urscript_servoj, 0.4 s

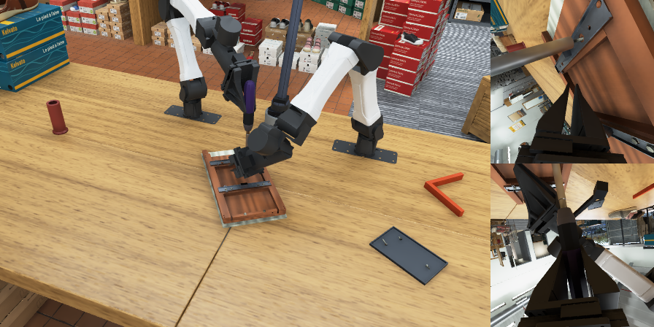R joints 52 -27 131 10 90 0, 281 -20 195, 56 71 -42, -79 62 0, 27. L joints 32 23 113 5 47 26, 351 -33 44, 4 -82 -58, 38 54 -75, 10. Camera 1211 289 725, -77 -26 -59, -34 94 3
servoj([0.9010, -0.4656, 2.2910, 0.1779, 1.5658, -0.0066]) # right
rq_move(163) # right
servoj([0.5558, 0.4022, 1.9683, 0.0957, 0.8290, 0.4537]) # left
rq_move(220) # left

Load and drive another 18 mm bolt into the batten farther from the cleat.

servoj([0.9011, -0.4620, 2.2958, 0.1723, 1.5660, -0.0066]) # right
rq_move(198) # right
servoj([0.5560, 0.4024, 1.9708, 0.0933, 0.8290, 0.4530]) # left
